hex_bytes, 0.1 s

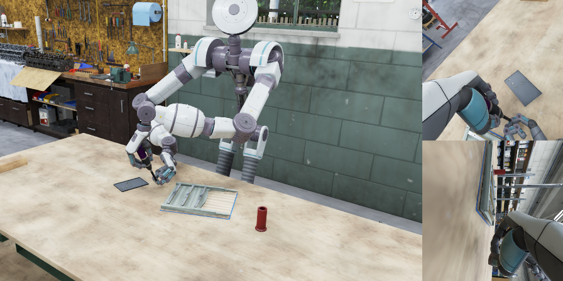R -247 810 1668, -58 53 -62, 64 -18 -75, 0, tips 23 50 133, 28 66 135, 9 55 82. L -291 681 1628, 36 89 28, 76 -45 47, 23, tips 20 -30 153, 33 -72 154, 8 -74 154. Base. Camera 1608, 1 33 94, 100 -3 0

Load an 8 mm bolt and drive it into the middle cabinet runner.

800800800800800800FFF80080080080080080080080080E7FF7FA7C480A82076EEE4800800800800800800800800800800800800
